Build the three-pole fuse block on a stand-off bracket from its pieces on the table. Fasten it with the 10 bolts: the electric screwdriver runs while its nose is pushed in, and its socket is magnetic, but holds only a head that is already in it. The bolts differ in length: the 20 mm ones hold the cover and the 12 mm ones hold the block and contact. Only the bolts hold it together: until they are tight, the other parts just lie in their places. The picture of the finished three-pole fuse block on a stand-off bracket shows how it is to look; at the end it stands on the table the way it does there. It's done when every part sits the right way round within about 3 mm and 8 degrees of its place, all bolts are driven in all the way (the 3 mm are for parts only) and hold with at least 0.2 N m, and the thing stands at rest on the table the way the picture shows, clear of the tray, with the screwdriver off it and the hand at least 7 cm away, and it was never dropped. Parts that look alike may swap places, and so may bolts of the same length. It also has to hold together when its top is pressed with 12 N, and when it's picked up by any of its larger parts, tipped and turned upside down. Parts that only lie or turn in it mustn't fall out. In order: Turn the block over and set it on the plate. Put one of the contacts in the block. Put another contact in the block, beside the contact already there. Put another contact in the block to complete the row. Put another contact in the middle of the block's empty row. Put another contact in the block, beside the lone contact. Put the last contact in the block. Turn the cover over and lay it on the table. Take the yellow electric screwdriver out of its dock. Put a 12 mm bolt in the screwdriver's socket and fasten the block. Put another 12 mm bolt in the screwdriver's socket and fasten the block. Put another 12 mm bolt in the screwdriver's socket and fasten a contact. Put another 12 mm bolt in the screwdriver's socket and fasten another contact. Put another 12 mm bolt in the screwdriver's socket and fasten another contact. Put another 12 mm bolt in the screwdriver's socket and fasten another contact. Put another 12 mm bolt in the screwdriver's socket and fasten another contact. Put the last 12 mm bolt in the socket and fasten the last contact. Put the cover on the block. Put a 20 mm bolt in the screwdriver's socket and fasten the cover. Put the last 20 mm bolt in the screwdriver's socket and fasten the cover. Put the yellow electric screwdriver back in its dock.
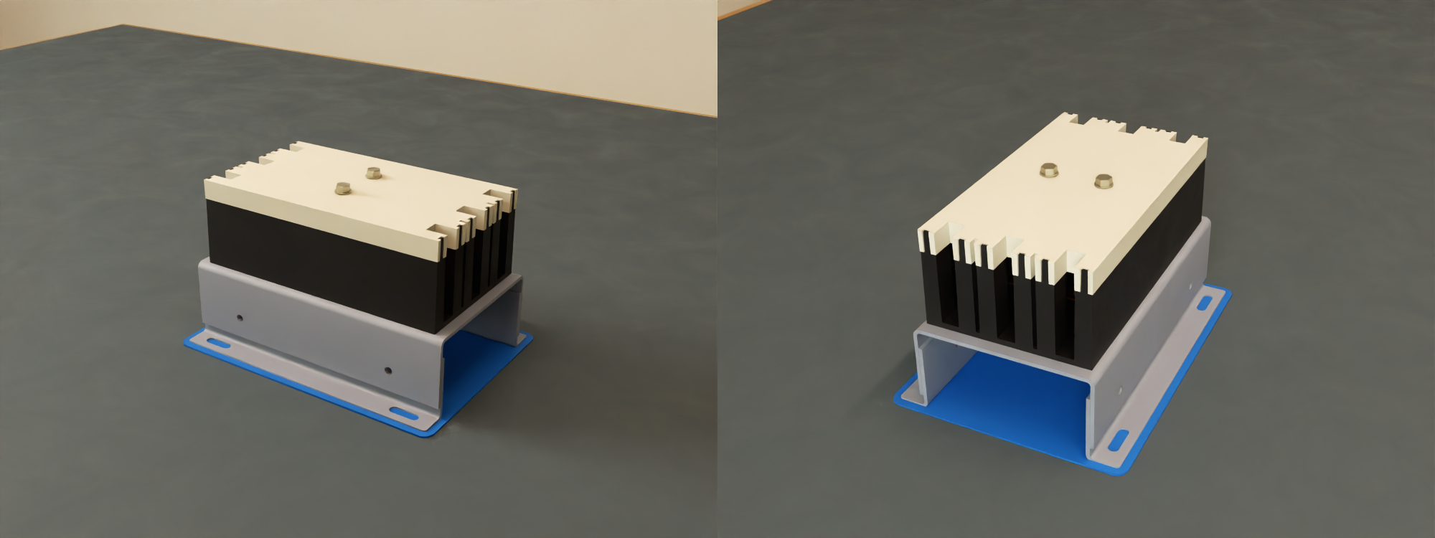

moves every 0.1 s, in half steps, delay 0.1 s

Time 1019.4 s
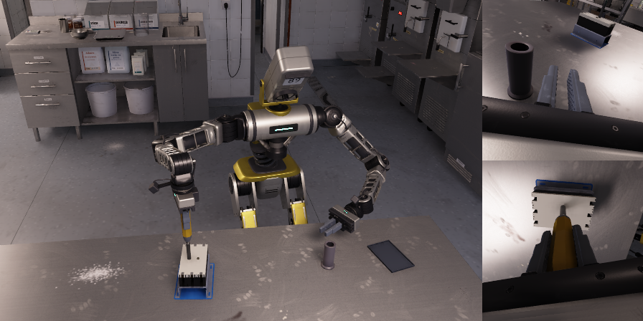C529 R456718533500600499469501595028e432686598 L571755571421514441440500580015e643741670

R498512500
R498514498
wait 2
R498516500
hold
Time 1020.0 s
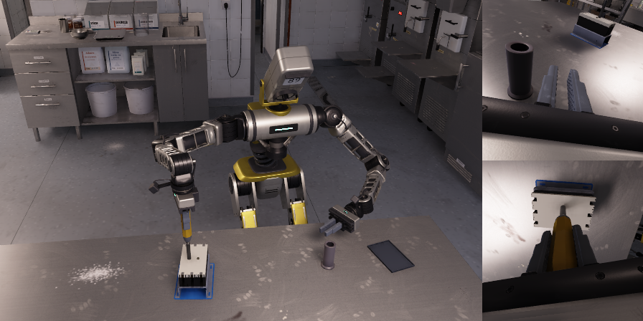C529 R456718533500600499469501595028e432686598 L571755571421514441440500580015e643741670

hold
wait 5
R498512498
R498504498
R498498500
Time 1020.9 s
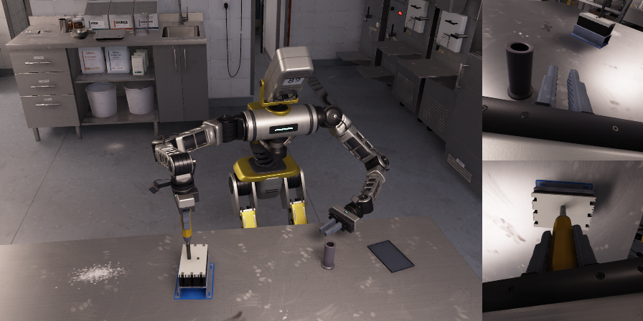C529 R456718533500600499469501595028e432686598 L571755571421514441440500580015e643741670

R498500500
hold
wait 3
R498508500
R498512500
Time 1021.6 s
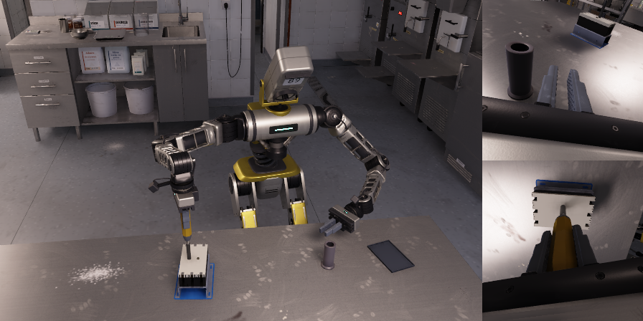C529 R455717533501600499469501595028e432686598 L571755571421515441440500580015e643741670

R498514500
hold
R498514500
hold
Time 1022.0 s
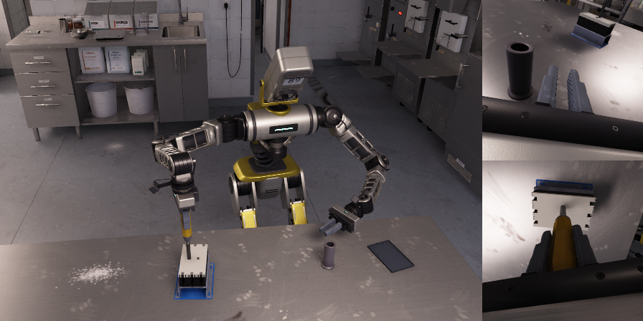C529 R456718533500600499469501595028e432686598 L571755571421515441440500580015e643741670

R498514498
hold
R498516498
hold
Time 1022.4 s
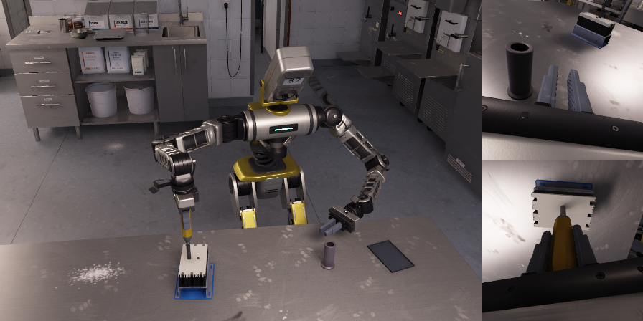C529 R456718533500600499469501595028e432686598 L571755571421514441440500580015e643741670

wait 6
Re500524498
hold
hold
hold
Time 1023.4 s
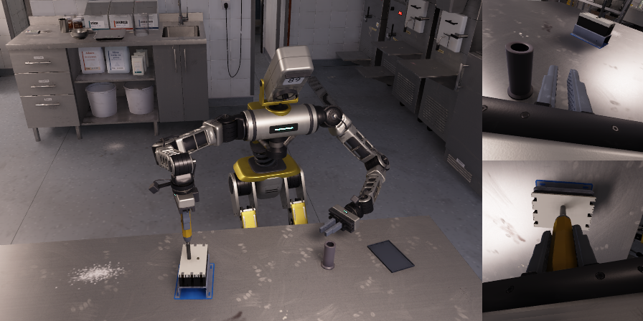C529 R456718533500600499469501595028e433688597 L571754571421514441440500580015e643741670

hold
hold
hold
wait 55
R496502499
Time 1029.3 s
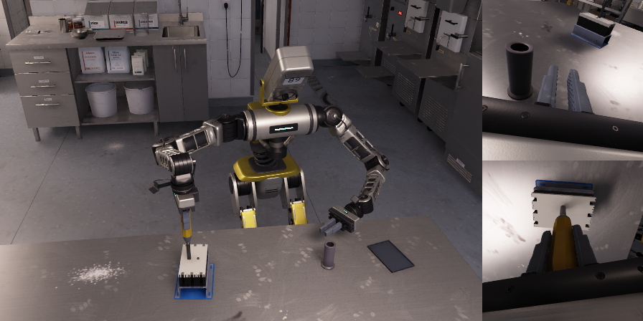C529 R456718533500600499469501595028e433688597 L571754571421514441440500580015e643741670

R496476499
R513452505500488500500e509468496
R545434510500468502500e516450493
R575434514498448502500e525446488
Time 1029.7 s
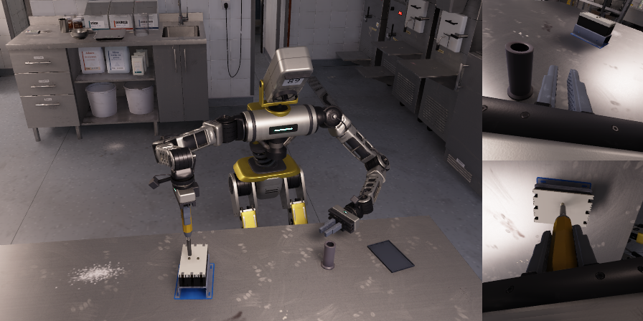C529 R457712534500600499463501593028e434685597 L571755571421515441440500580015e643741670

R591448513500438500500e531446487
R593462515500434500500e535450488
R599464516500430500500e537448488
R600472518500430500500e541452489
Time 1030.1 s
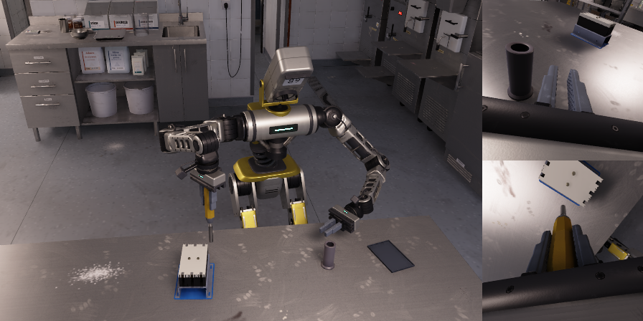C529 R477701537500600499425501566028e440674594 L571755571421515441440500580015e643741670

R603480517500428500500
R603486517500428500500e552472483
R604486519500428498500e555468486
R602486519500428498500
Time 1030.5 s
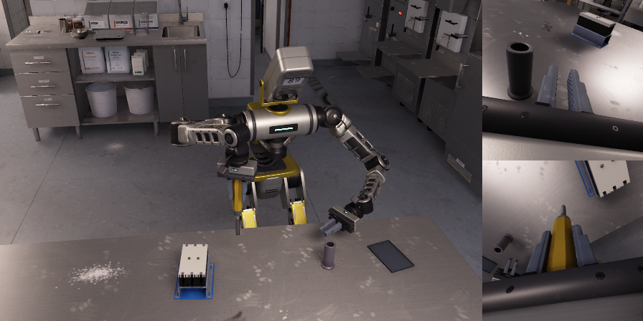C529 R502697541500600499401500512028e453664590 L571755571421515441440500580015e643741670

R603490517500428500500
R603492517500428500500
R603494517500428500500
R603498517500426500500
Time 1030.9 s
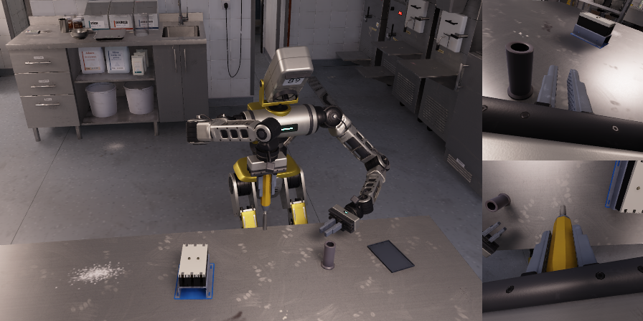C529 R524695544501600500409500459028e469662586 L571755571421515441440500580015e643741670

R605500517500426500500
R605502517500428500500
R603506517498428500500
R601512517498428498500
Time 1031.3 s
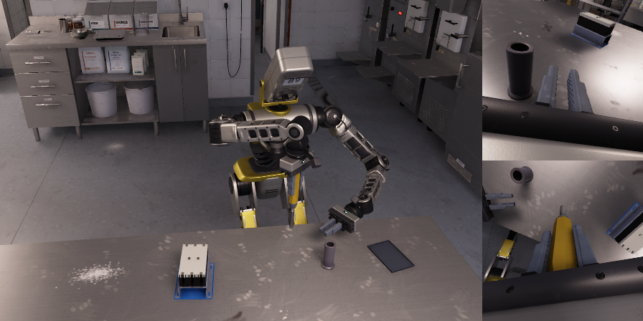C529 R546696548500600500444500417028e488662585 L571755571421515441440500580015e643741670

R601520517500428498500
R597524516500430500500
R593526515498434500500
R575530512498446500500
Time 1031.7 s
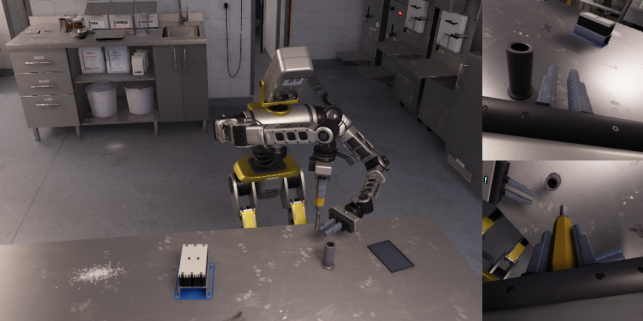C529 R567701551501600500492500400028e508666588 L571755571421515441440500580015e643741670

R553536510500460500500
R530538505500476500500
R514534503
R504526501
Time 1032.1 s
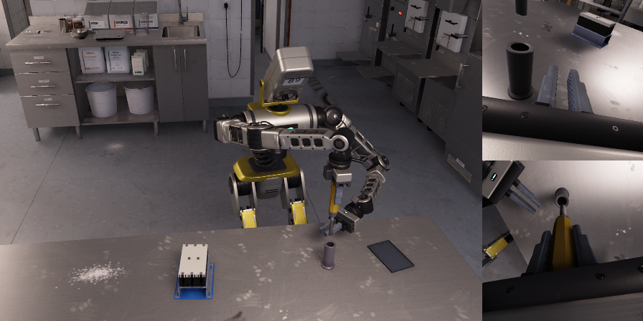C529 R575708553501600500512500401028e515669590 L571755571421515441440500580015e643741670

hold
hold
hold
hold
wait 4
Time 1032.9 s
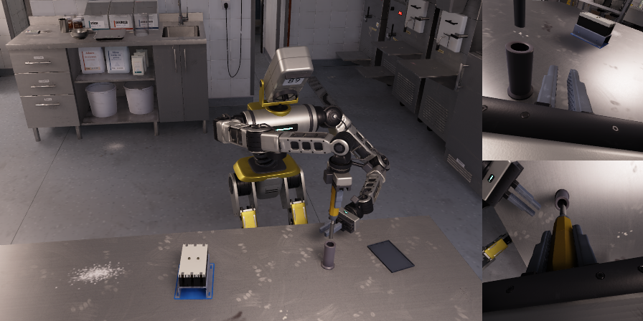C529 R575711553501600500512500401028e514671589 L571755571421515441440500580015e643741670

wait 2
R500506502
R502526502
R502546502
R502556500
R500558500
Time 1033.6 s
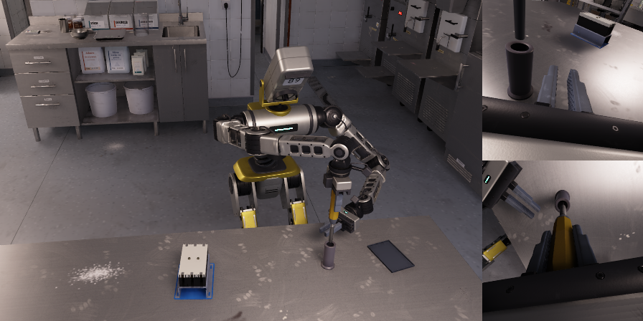C529 R575718553501600500512500401028e512675587 L571755571421515441440500580015e643741670

R502558502
R500556502
R500552502
R498542500
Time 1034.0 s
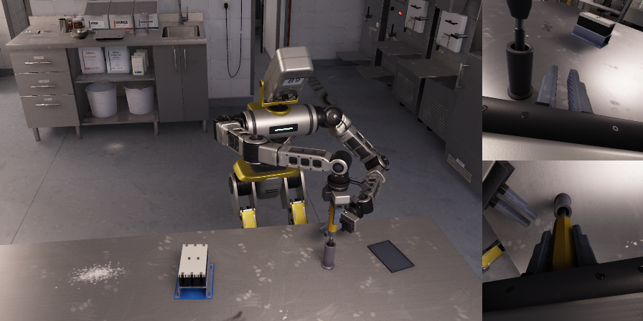C529 R576731553501600500512500401028e510681585 L571755571421515441440500580015e643741670

R500530500
R500520500
hold
R500500500
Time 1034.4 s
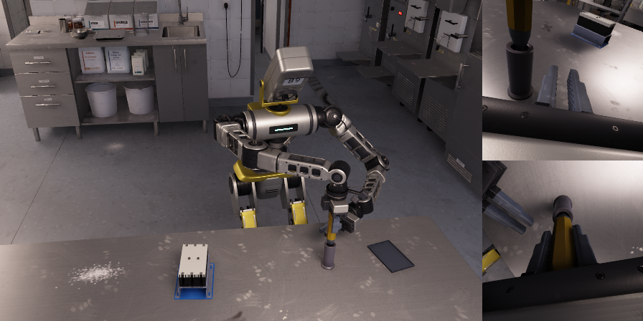C529 R576737553501600500512500401028e510684584 L571755571421515441440500580015e643741670

hold
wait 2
R500500500
R500504500
R500508502
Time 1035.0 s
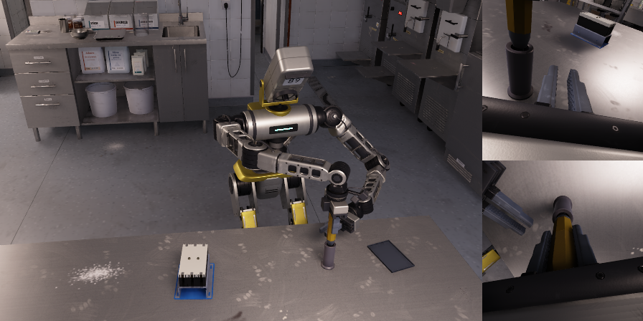C529 R576737553501600500512500401028e510684584 L571755571421515441440500580015e643741670

R500508502
R498508500
R500508500
hold
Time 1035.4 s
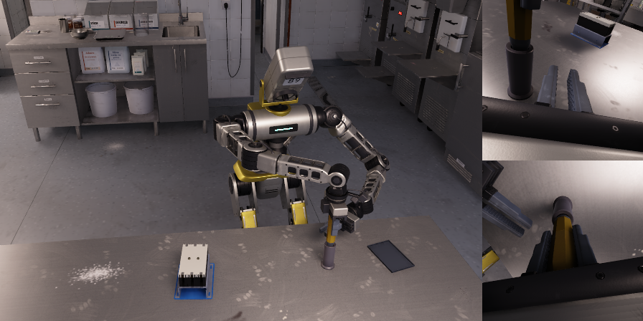C529 R575739553501600500512500401028e510685584 L571755571421515441440500580015e643741670

R500502502
hold
hold
hold
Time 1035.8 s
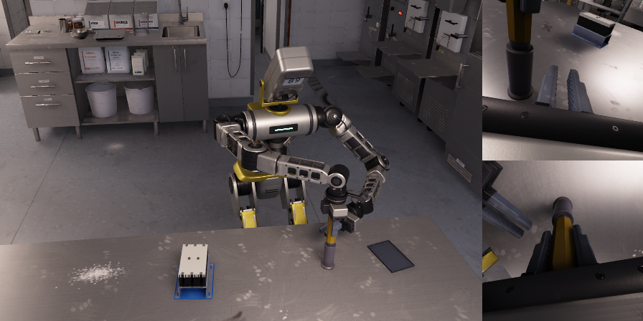C529 R576740553501600500512499401028e510685584 L571755571421515441440500580015e643741670

R500500500500500500516
hold
hold
hold
hold
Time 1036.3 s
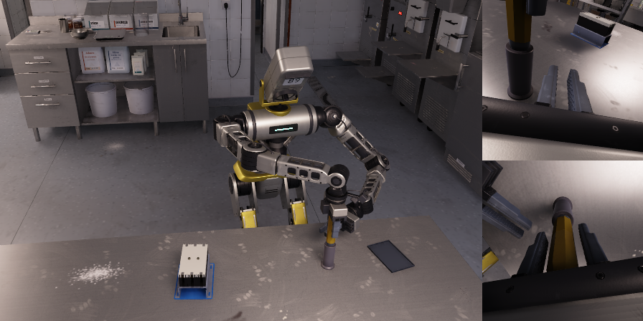C529 R575740553501600500512499401044e510685584 L571755571421515441440500580015e643741670

hold
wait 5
R500486500
R500458500
R500430500
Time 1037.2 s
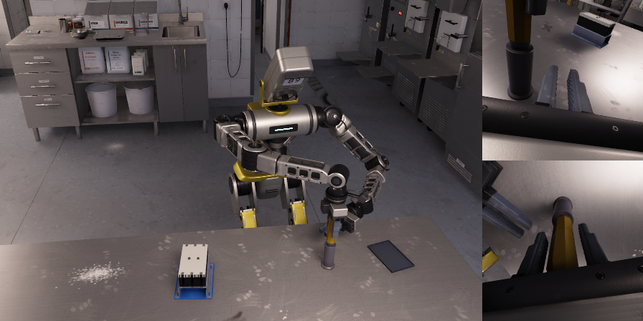C529 R576738553501600500512499401044e510683584 L571755571421515441440500580015e643741670

R500416500
R500416500
R498426500
R498442500
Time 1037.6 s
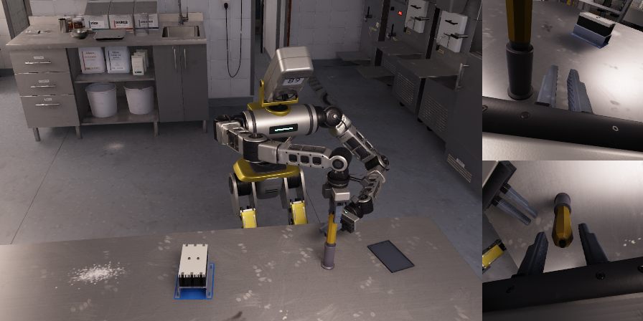C529 R576721553501600500512499401044e512675587 L571755571421515441440500580015e643741670

R500456500
R500472500
hold
R500498500
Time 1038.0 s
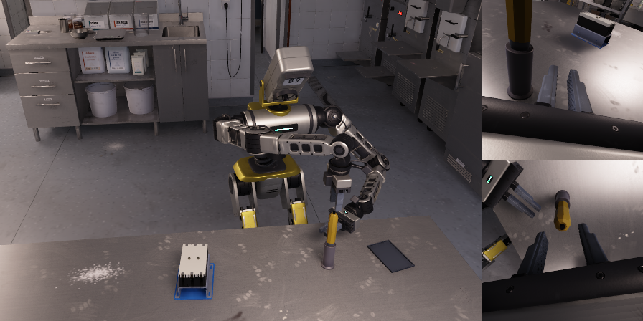C529 R575712553501600500512500401044e513672588 L571755571421515441440500580015e643741670

hold
hold
hold
hold
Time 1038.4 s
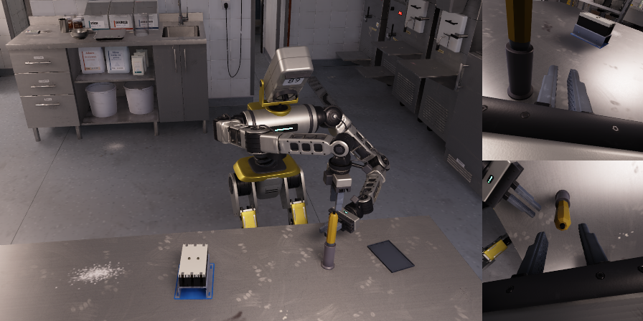C529 R575712553501600500512500401044e513672588 L571755571421515441440500580015e643741670

hold
hold
hold
hold
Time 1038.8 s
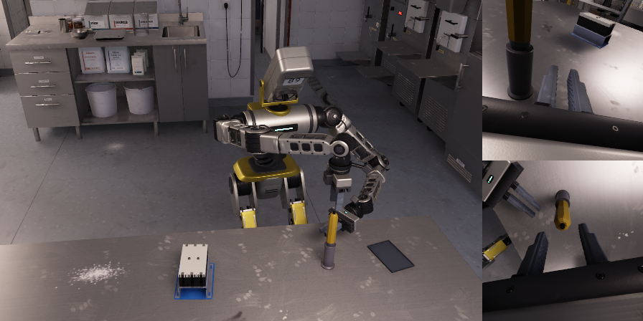C529 R575712553501600500512499401044e513672588 L571755571421515441440500580015e643741670

done
